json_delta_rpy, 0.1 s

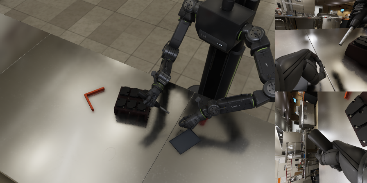R 707 40 230, 67 68 30, 68 -39 -63, 0, tips 30 53 86, 16 30 59, 5 29 59, -7 25 55, -18 25 53. L 570 155 55, 7 -68 -73, -98 -18 7, 0, tips 15 -33 90, 16 -44 91, 5 -37 57, -8 -35 50, -18 -34 46. Base. Camera 1339 598 1326, -45 -46 -76, -71 71 0

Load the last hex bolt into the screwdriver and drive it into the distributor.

{"left": {"position": {"x": -0.4, "y": -1.0, "z": 0.0}, "rotation": {"roll": -2.5, "pitch": 0.8, "yaw": 3.0}}}
